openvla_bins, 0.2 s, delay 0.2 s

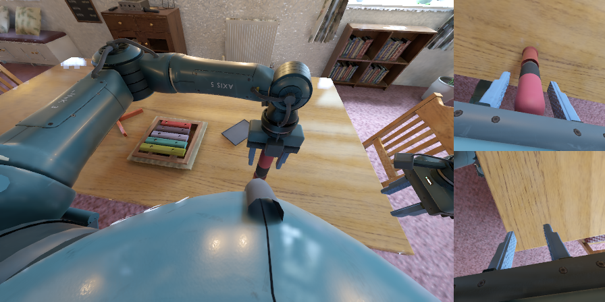R 411 125 373, 0 60 80, 18 -78 59, 46. L 102 30 407, -1 65 76, 99 13 -10, 62. Base. Camera 506, 0 -60 -80

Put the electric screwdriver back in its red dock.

128 128 128 128 128 128 106 127 122 121 128 128 128 144 128 128 128
